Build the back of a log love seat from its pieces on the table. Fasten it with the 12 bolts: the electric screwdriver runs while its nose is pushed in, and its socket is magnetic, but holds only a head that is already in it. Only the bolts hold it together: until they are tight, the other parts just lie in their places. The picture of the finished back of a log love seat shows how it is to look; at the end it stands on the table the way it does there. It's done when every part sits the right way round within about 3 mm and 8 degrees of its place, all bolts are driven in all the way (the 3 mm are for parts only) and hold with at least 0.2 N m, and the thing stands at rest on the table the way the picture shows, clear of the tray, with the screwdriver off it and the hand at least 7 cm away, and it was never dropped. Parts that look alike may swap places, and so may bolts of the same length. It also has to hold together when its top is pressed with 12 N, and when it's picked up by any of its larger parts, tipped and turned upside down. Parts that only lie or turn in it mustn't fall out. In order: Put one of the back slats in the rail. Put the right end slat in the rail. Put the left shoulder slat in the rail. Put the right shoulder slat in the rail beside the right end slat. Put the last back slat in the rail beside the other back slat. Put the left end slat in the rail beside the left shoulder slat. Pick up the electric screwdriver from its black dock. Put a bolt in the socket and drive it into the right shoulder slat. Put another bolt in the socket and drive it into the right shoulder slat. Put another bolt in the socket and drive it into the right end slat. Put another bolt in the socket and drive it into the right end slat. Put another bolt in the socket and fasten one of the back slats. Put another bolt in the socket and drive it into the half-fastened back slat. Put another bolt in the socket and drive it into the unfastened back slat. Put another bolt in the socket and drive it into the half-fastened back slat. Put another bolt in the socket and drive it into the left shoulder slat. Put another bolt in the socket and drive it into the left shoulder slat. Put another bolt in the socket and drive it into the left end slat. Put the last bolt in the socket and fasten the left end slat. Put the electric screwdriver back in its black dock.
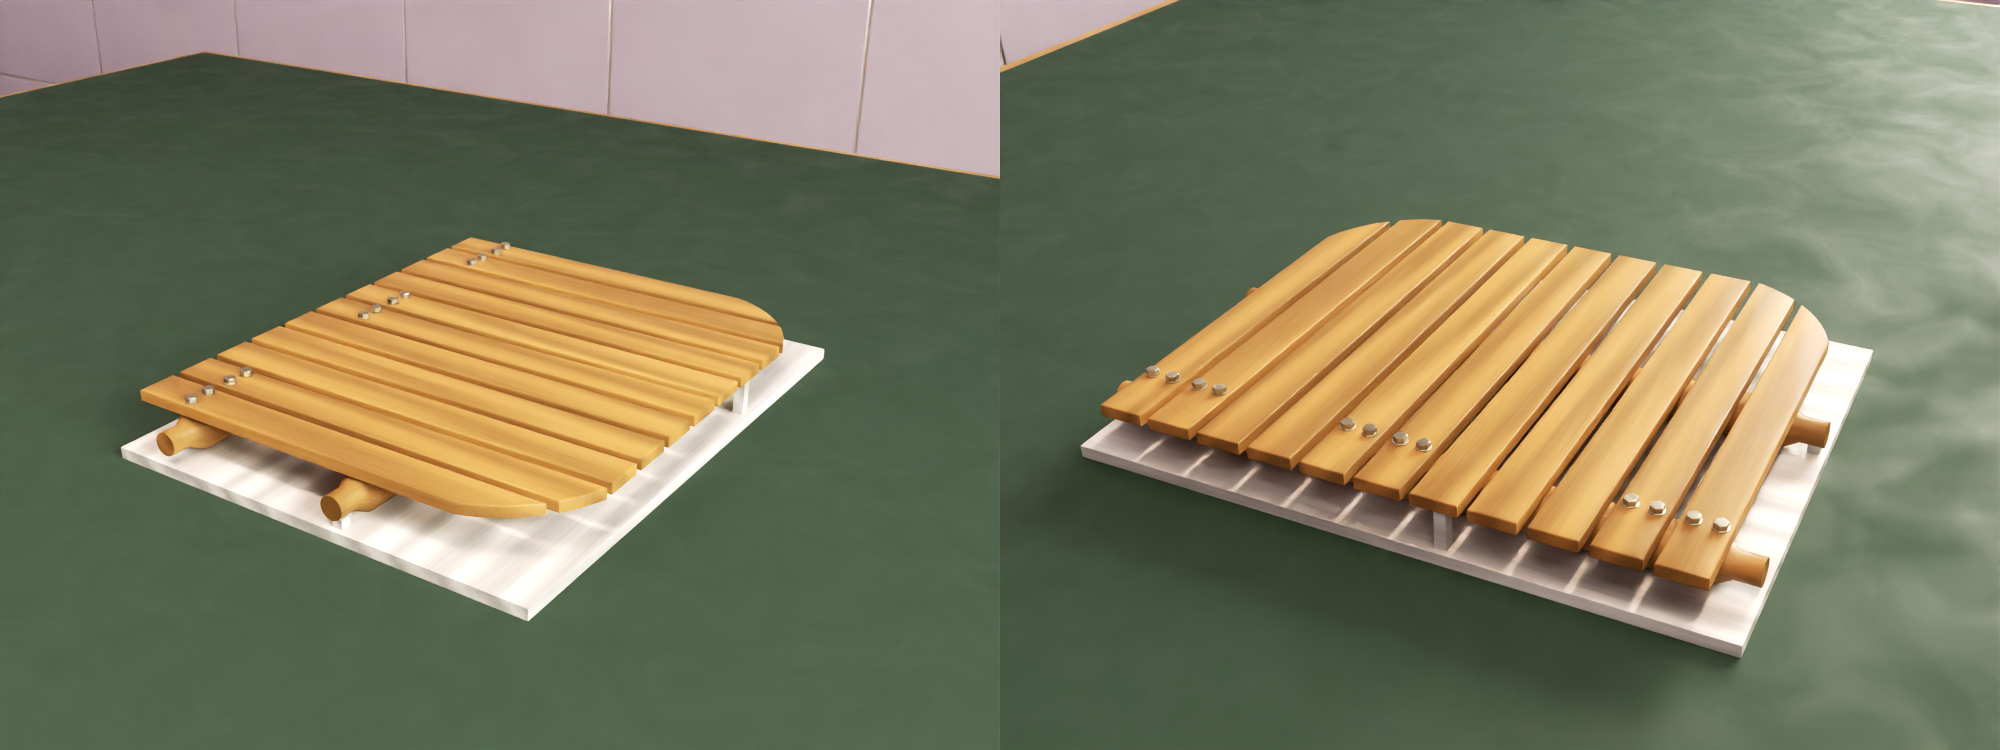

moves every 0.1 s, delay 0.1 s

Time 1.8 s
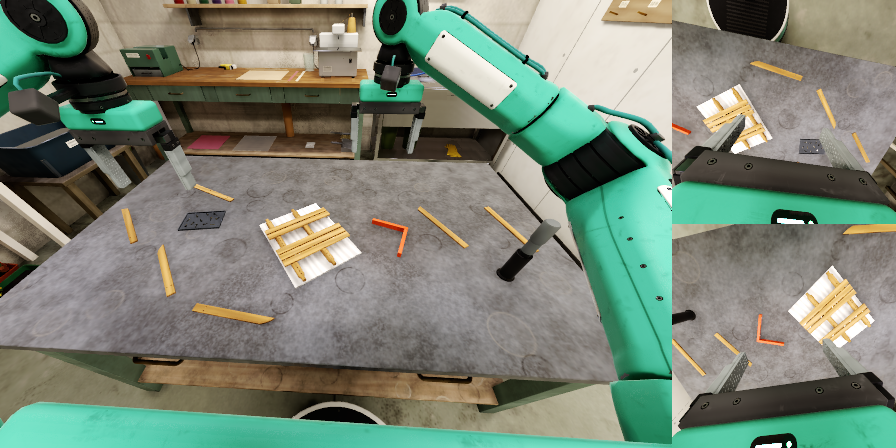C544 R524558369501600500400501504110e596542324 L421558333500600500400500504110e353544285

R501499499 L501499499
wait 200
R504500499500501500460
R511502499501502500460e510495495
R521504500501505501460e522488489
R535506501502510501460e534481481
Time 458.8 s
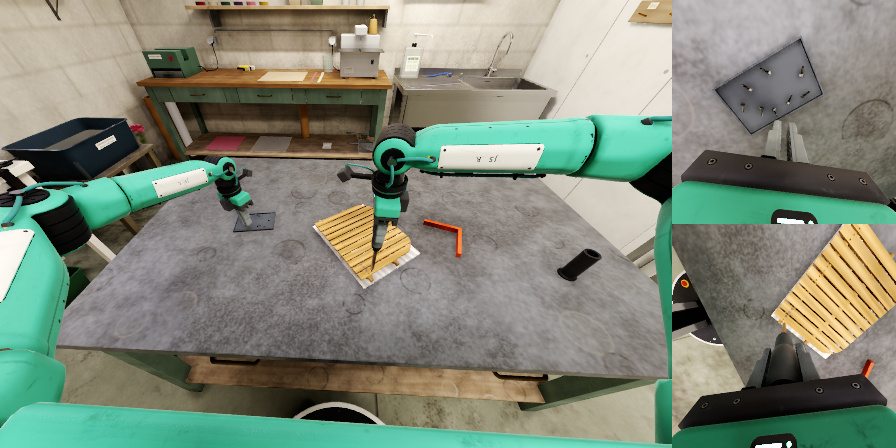C544 R526602345500600500511500599034e613533314 L417642397509599495586489450010e378565315

L488510503
R501498499 L497509500500499502500
L500505499
hold
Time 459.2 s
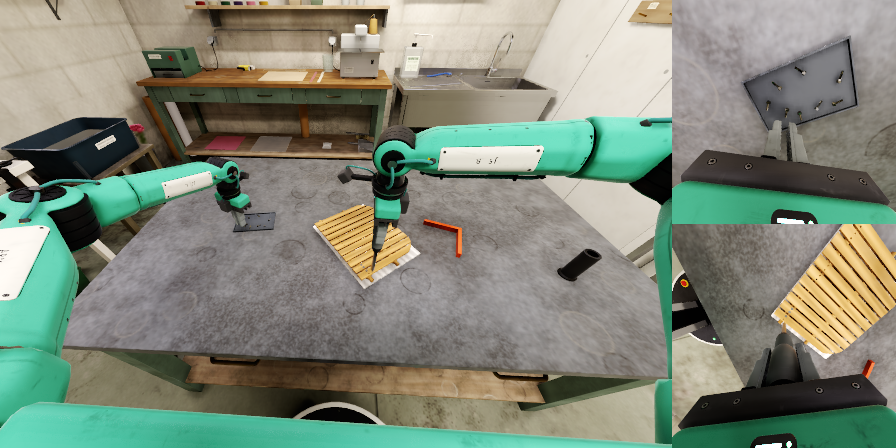C544 R526602345500600500511500599034e613533314 L411646399498600495591499458010e381565317

hold
hold
hold
hold
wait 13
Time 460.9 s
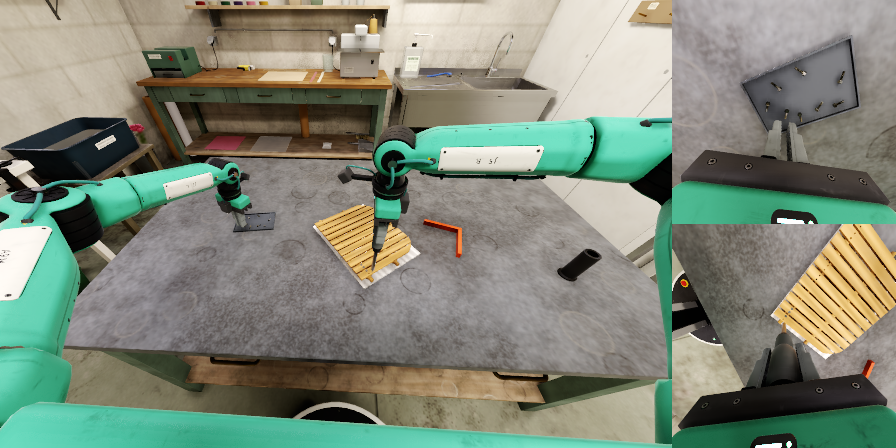C544 R526602345500600500511500599034e613533314 L411647399498600495591499458010e381566317

hold
hold
hold
hold
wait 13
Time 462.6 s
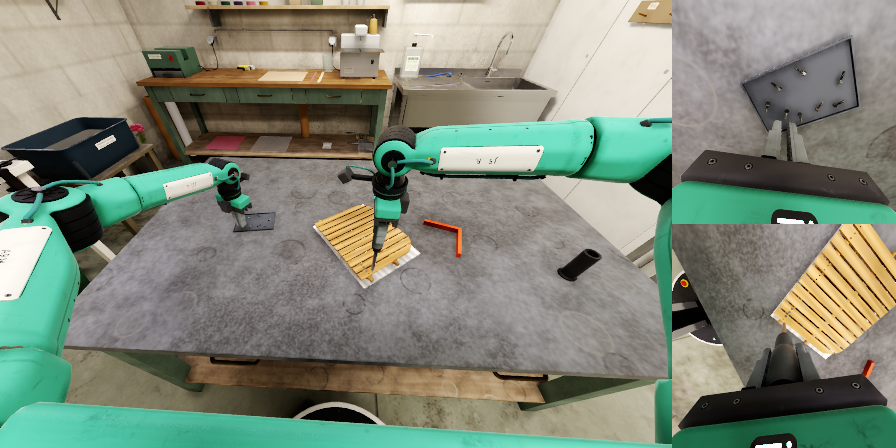C544 R526602345500600500511500599034e613533314 L411647399498600495591499458010e381566317

hold
hold
hold
hold
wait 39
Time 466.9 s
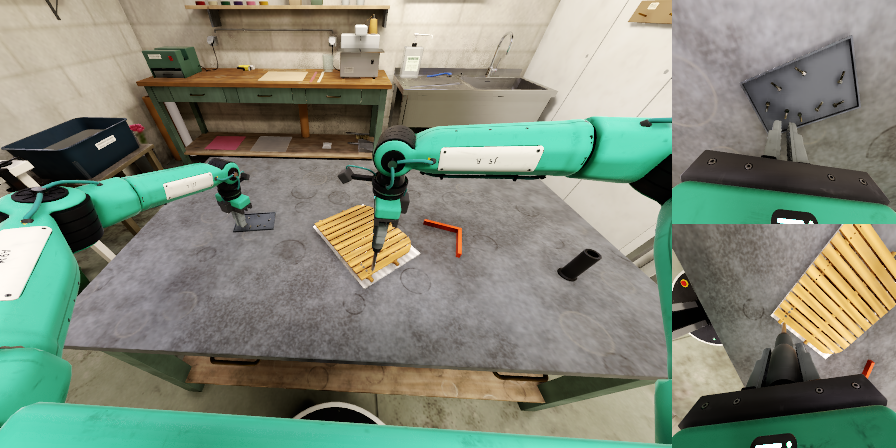C544 R526602345500600500511500599034e613533314 L411647399498600495591499458010e381566317

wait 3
R498500499
R495501499
R495502499
R497502499
R499501499
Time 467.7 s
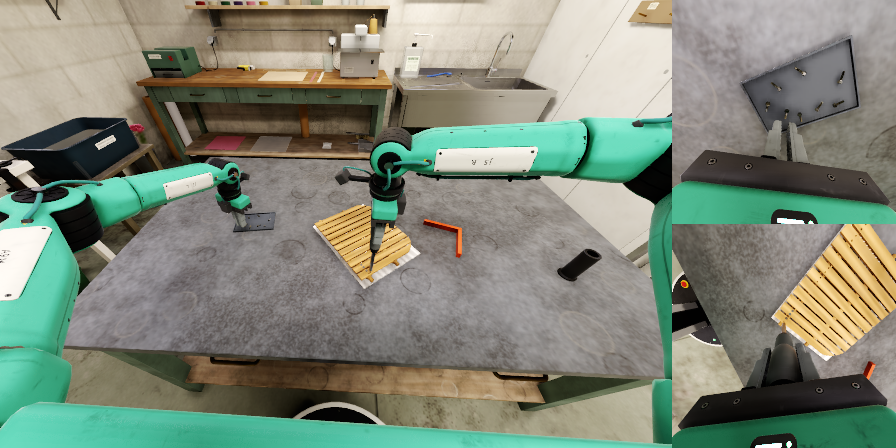C544 R525603345500600500511500599034e612534315 L411647399498600495591499458010e381566317

R500500498
R500500498 L502501500500499501500
L503504502500497501500
R501500499 L503507503500497500500
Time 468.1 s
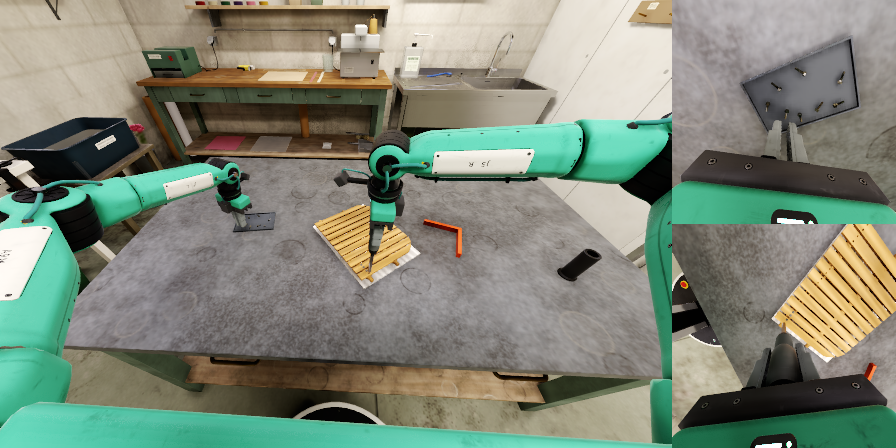C544 R524604345500600500511500599034e611534315 L411647400498600495591500458010e381566318

L503508502501497500500
R501501499 L501507500
R501502499 L500504499
L500501499
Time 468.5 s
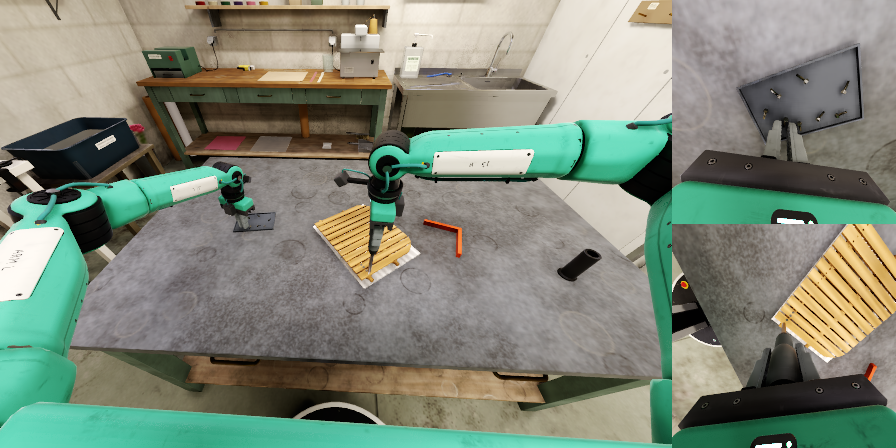C544 R524604345500600500511500599034e611535315 L412650401498600495592500462010e383568319

hold
L500501499499500500491
hold
L500501499500500500500
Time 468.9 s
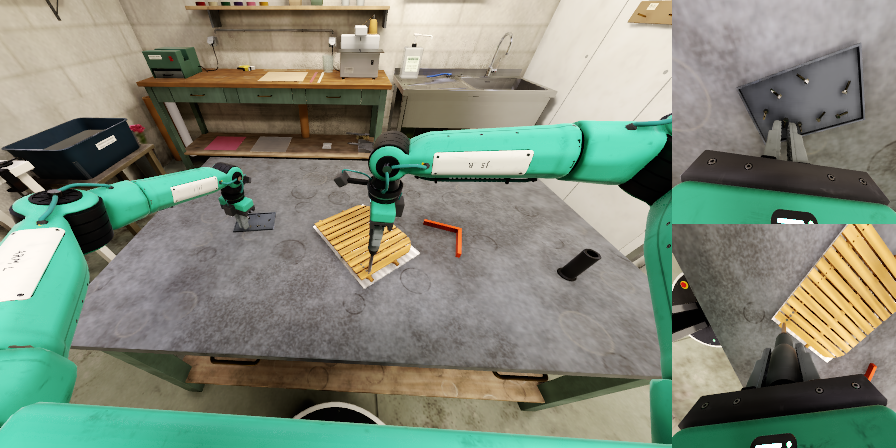C544 R524604346500600500511500599034e611535316 L412651401498600495592500462005e383568319

hold
R500501499
hold
hold
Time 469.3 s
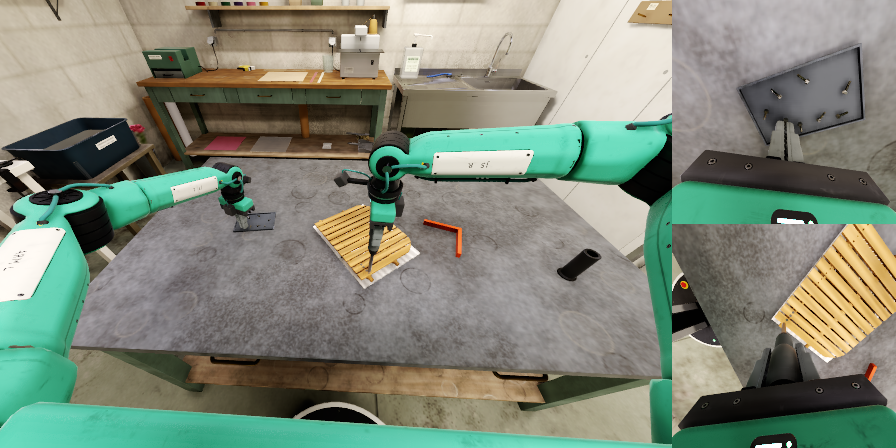C544 R524604346500600500511500599034e611535316 L412651401498600495592500462002e383568319

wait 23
R501500499
R501498500
R501497500
R500496500
hold
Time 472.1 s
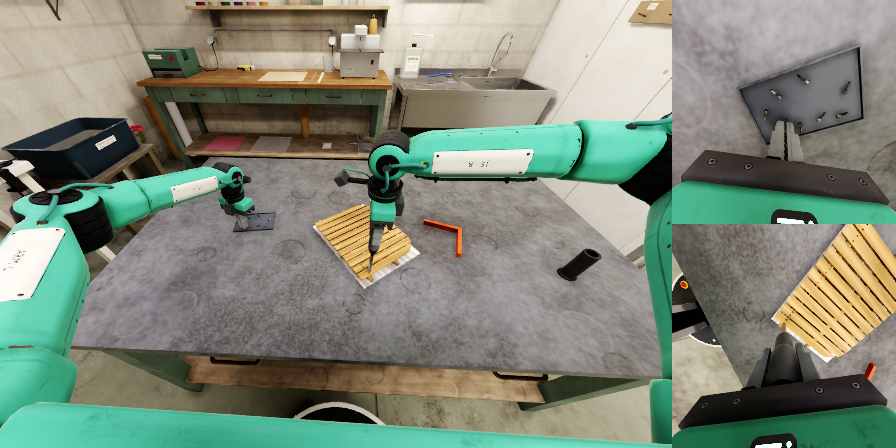C544 R524604346500600500511500599034e611535315 L412651401498600495592500462002e383568319

R500499499
hold
R501501499
hold
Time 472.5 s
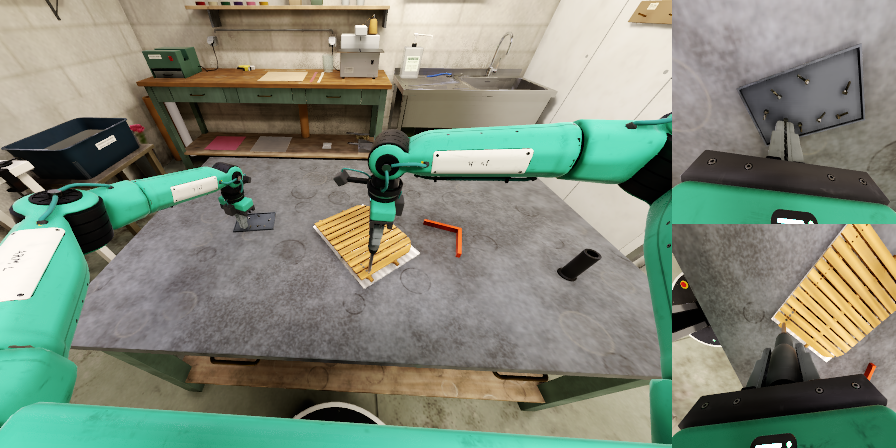C544 R524604346500600500511500599034e611535315 L412651401498600495592500462002e383568319

R500501499
hold
R500500499
hold
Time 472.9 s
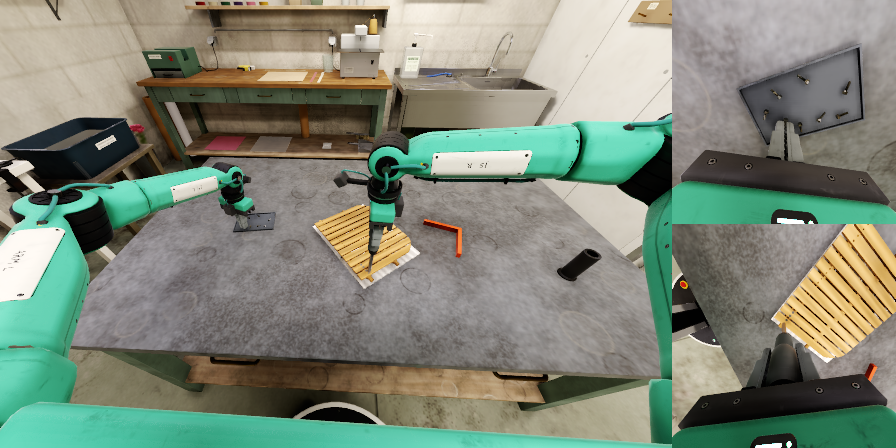C544 R524605346500600500511500599034e611535316 L412651401498600495592500462002e383568319

hold
R501499499
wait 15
R500499500
R499500500
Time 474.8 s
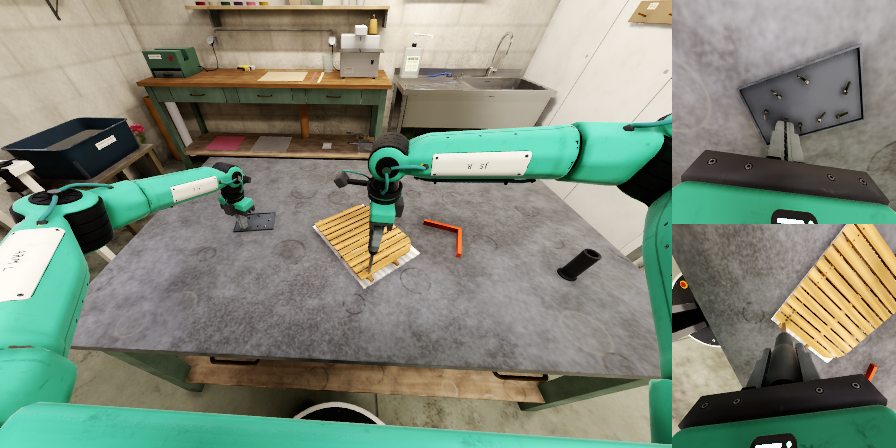C544 R524605346500600500511500599034e611535316 L412651401498600495592500462002e383568319

R500501499
R500501499
R501501499
R501501499
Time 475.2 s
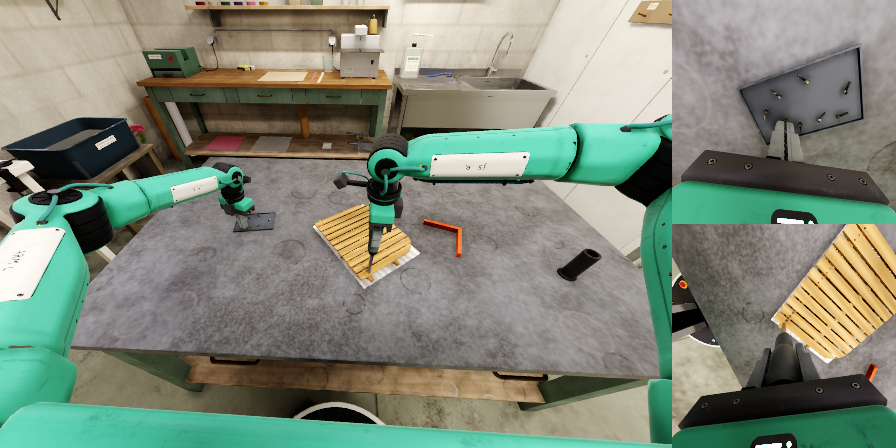C544 R524606346500600500511500599034e611536316 L412651401498600495592500462002e383568319

hold
hold
hold
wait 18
R500501499 L501497498
